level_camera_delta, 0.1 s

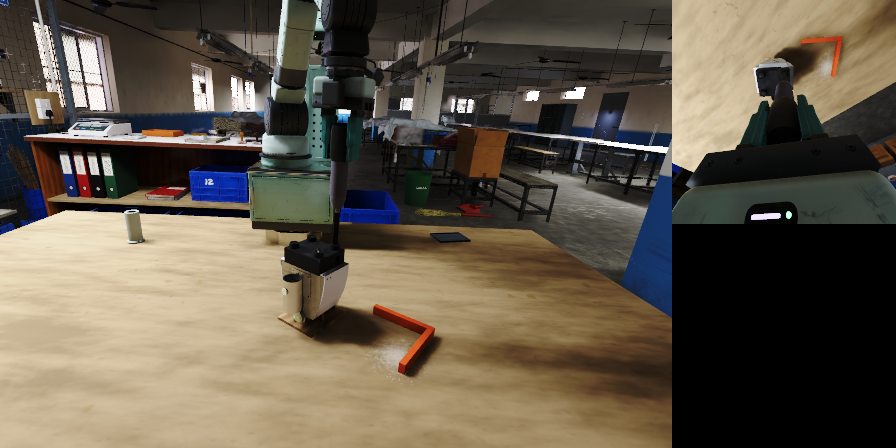R 11 73 613, -1 100 1, 87 1 -50, 37. Camera 413, 1 32 95, 100 -4 0

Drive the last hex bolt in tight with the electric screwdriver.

R500506500499500500463
